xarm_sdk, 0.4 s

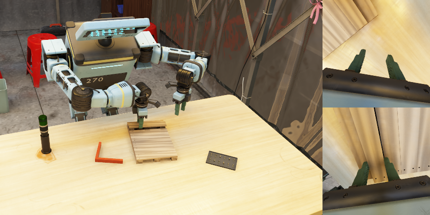R 372 120 55, -5 1 -100, 98 -21 -5, 38. L 416 330 123, 0 -1 -100, -51 86 -1, 52. Base. Camera 1783 -512 1150, -74 40 -54, 42 90 9
right.set_servo_cartesian([372.0, 119.6, 55.0, -177.0, 0.0, 78.1])
right.set_gripper_position(292)
left.set_servo_cartesian([416.1, 330.2, 123.3, -179.6, 0.0, -149.6])
left.set_gripper_position(399)
base.move(0.0, 0.0, 0.0)

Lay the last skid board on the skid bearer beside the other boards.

right.set_servo_cartesian([372.0, 119.6, 47.9, -177.0, 0.0, 77.9])
right.set_gripper_position(215)
left.set_servo_cartesian([415.9, 330.1, 123.2, -179.6, 0.0, -149.6])
